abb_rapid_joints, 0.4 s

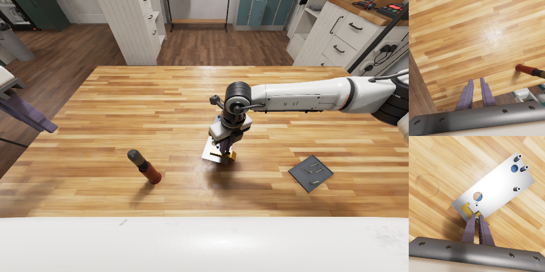R joints 86 27 -101 106 -97 79 -128, 410 -80 51, 2 0 -100, 46 -89 1, 11. L joints 71 80 -51 106 93 -111 17, 380 442 232, 0 0 -100, -14 -99 0, 20. Torso joints 329. Base. Head 0 55. Camera 142 0 527, 57 0 -82, 0 -100 0
T_ROB_R: MoveAbsJ [86.3,27.4,-101.2,105.8,-97.4,78.6,-127.7], vmax, fine, tool0;
T_ROB_R: g_MoveTo 10.8;
T_ROB_L: MoveAbsJ [71.3,80.0,-50.9,105.9,92.8,-110.9,17.2], vmax, fine, tool0;
T_ROB_L: g_MoveTo 20.3;
Set_torso [329.1];
Set_base [0.0,0.0,0.0];
Set_head [0.0,55.0];

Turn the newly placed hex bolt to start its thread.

T_ROB_R: MoveAbsJ [86.1,27.0,-101.3,105.2,-96.9,78.8,-127.6], vmax, fine, tool0;
T_ROB_R: g_MoveTo 6.8;
Set_base [-0.2,0.0,0.0];
